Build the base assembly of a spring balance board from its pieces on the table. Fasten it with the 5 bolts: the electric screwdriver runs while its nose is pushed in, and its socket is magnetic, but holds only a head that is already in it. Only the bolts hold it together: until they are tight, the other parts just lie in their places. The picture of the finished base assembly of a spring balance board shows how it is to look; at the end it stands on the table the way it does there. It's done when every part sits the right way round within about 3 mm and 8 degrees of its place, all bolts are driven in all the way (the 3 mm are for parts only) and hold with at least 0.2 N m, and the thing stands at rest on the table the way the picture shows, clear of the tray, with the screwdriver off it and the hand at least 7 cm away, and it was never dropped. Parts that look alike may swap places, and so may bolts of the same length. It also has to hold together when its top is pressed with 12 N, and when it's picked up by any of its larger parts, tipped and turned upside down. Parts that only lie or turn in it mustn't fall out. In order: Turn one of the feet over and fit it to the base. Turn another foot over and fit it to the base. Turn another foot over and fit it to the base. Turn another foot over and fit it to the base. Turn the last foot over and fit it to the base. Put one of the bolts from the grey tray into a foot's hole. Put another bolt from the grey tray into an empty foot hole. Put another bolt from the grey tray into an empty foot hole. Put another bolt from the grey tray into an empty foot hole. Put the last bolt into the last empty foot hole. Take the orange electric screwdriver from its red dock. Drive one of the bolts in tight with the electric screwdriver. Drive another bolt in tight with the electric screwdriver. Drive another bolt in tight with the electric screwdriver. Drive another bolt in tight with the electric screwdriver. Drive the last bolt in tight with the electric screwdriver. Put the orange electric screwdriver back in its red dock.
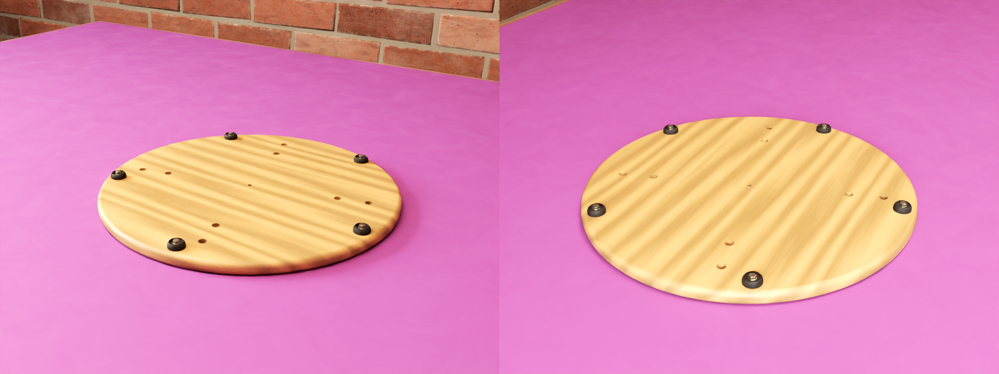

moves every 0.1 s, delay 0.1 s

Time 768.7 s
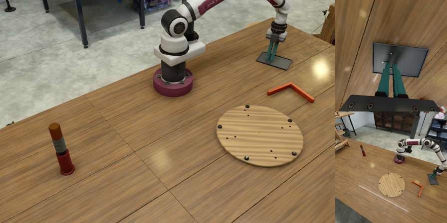C542 R623715579495599490585500448007

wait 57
R500500500500500500497
R500499500
R500497499
R500492497501500499500
R501487492502500499500
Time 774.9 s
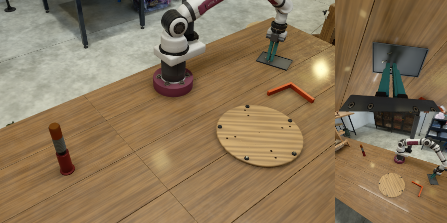C542 R623714578495599490585500448006

R502483479504500498500
R504480465507499496500
R504482456510499494500
R503486452510499494500
R500489451510499494500
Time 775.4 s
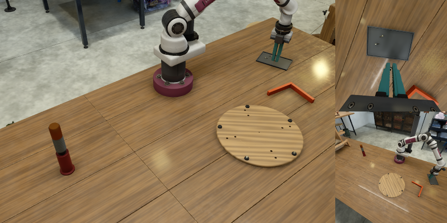C542 R623705562503600503586500449006

R497491451510499494500
R494492451510499494500
R493492451510499495500
R490493453510499495500
R487493455510499495500
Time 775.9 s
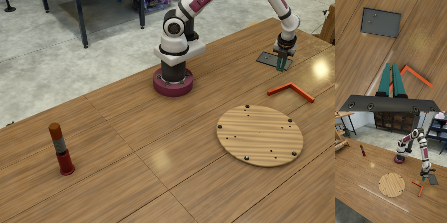C542 R620700537514596523587500451006

R485493455511498494500
R483495455511498494500
R482496454511499495500
R480497453511499495500
R477497455512498495500
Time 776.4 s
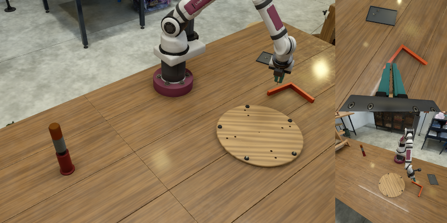C542 R611697512524587543588499452006

R475497458512498494500
R472499459512498494500
R470499460512498495500
R467500462513498495500
R466501464513498495500
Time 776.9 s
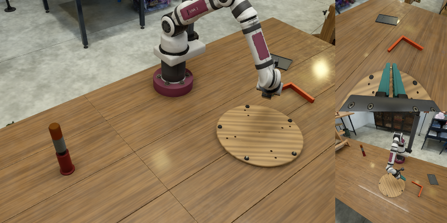C542 R596695490532571562589499455006

R464503466513498495500
R461504467514498494500
R459506469514498494500
R458508472514498495500
R459510474514498495500
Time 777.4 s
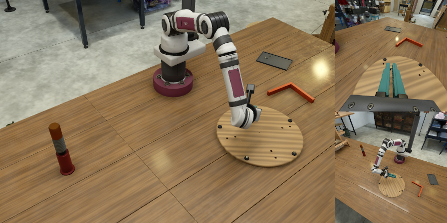C542 R575696472538550578590499457006

R461513477514498495500
R469515483511498496500
R478516490507498498500
R488513496504499499500
R495509500
